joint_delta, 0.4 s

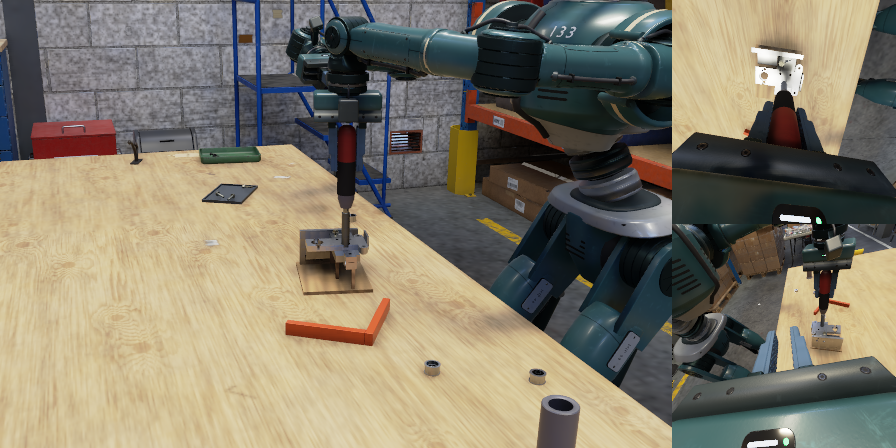R joints 51 72 -44 98 -31 83 -78, 396 -240 1055, -16 93 -33, 99 17 1, 19. L joints 95 12 -89 81 -86 93 -38, 482 3 967, 0 1 -100, -96 29 0, 31. Torso joints 359. Base. Camera 911 1180 1267, -31 -90 -31, -95 33 1

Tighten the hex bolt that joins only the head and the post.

R502498500497499502502500 L494502497502496492499470 B500500500
